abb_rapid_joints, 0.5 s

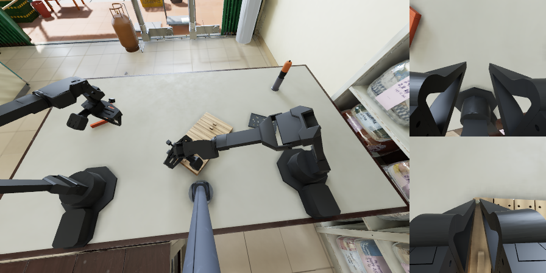R joints 83 38 78 -28 36 48, 193 122 33, 34 47 -82, 81 -59 0, 6. L joints 28 -14 120 0 74 -1, 301 342 147, 0 1 -100, -49 -87 -1, 34. Head -6 60. Camera -94 -7 652, 50 -5 -87, -10 -100 0
T_ROB_R: MoveAbsJ [82.7,37.6,78.1,-28.2,35.7,47.7], vmax, fine, tool0;
T_ROB_R: g_MoveTo 6.1;
T_ROB_L: MoveAbsJ [28.3,-14.1,120.0,-0.4,74.1,-0.9], vmax, fine, tool0;
T_ROB_L: g_MoveTo 33.7;
Set_head [-5.6,60.0];

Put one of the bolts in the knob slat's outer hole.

T_ROB_R: MoveAbsJ [82.7,37.6,78.1,-28.3,35.9,47.7], vmax, fine, tool0;
T_ROB_R: g_MoveTo 21.1;
T_ROB_L: g_MoveTo 33.4;
